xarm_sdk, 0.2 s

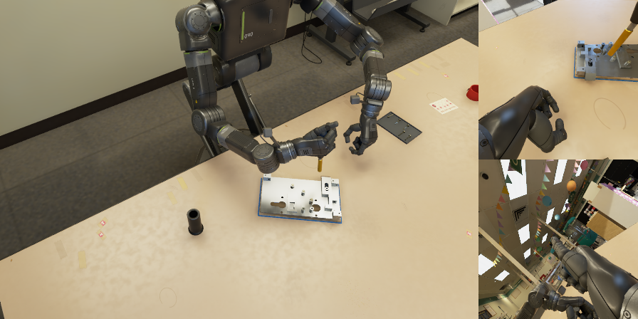R 547 -54 264, -26 94 20, 95 21 24, 0, tips 67 94 79, 21 40 77, 5 35 74, -11 30 69, -28 40 74. L 528 89 55, -37 -32 -87, -93 18 33, 5, tips 18 -32 106, 18 -62 108, 6 -44 74, -10 -41 66, -22 -39 60. Base. Camera 1072 -720 1057, -54 35 -77, 54 84 0
right.set_servo_cartesian([546.8, -53.5, 263.5, 49.8, -71.5, -125.6])
right.set_gripper_position(0)
right.move_thumb(67.0, 94.2, 79.2)
right.move_index(21.3, 39.6, 77.5)
right.move_middle(4.7, 34.9, 73.6)
right.move_ring(-11.0, 30.3, 69.2)
right.move_little(-27.8, 40.1, 74.5)
left.set_servo_cartesian([527.6, 88.6, 54.6, 159.2, -21.1, -93.0])
left.set_gripper_position(48)
left.move_thumb(17.7, -32.2, 106.3)
left.move_index(18.4, -61.5, 108.2)
left.move_middle(6.1, -43.6, 74.0)
left.move_ring(-10.1, -40.6, 65.9)
left.move_little(-21.8, -38.8, 59.7)
base.move(0.0, 0.0, 0.0)

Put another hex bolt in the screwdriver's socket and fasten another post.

right.set_servo_cartesian([511.9, -41.4, 276.6, 50.8, -66.3, -118.0])
right.move_thumb(64.3, 95.6, 80.0)
right.move_index(21.5, 39.6, 72.0)
right.move_middle(4.8, 36.0, 67.7)
right.move_ring(-11.0, 31.6, 64.1)
right.move_little(-27.9, 40.2, 71.6)
left.set_servo_cartesian([517.8, 137.2, 54.5, 161.5, -19.2, -95.8])
left.set_gripper_position(53)
left.move_thumb(17.7, -32.1, 106.3)
left.move_index(18.6, -61.2, 108.0)
left.move_middle(6.1, -43.7, 73.7)
left.move_ring(-10.2, -41.1, 65.4)
left.move_little(-21.5, -38.8, 59.7)
